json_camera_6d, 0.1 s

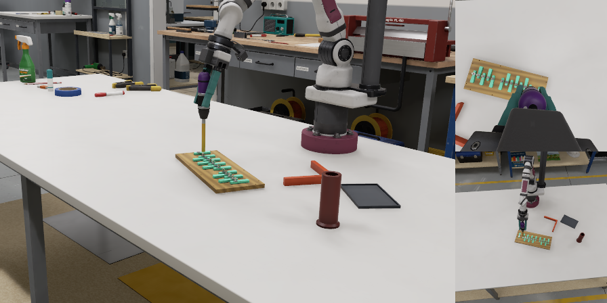R -68 -133 1488, -31 95 9, -53 -25 81, 33. Camera 1213, 2 -96 -27
{"arm": {"position": [-0.068, -0.133, 1.488], "rotation": [-0.789, -0.207, -0.578, -0.530, -0.247, 0.812], "gripper": 0.033}}

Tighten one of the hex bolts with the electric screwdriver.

{"arm": {"position": [-0.072, -0.140, 1.490], "rotation": [-0.789, -0.208, -0.578, -0.530, -0.247, 0.811], "gripper": 0.025}}
